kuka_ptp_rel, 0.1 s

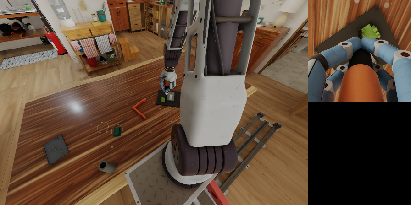R joints 30 25 125 0 30 -45, 653 -218 906, -1 0 -100, 97 26 -1, 0, tips 19 -4 146, 18 9 146, -18 8 146, -18 -6 146. Torso joints 417. Base. Head -34 50. Camera 273 147 1383, 53 -36 -77, -56 -83 0

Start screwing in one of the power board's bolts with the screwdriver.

; hold
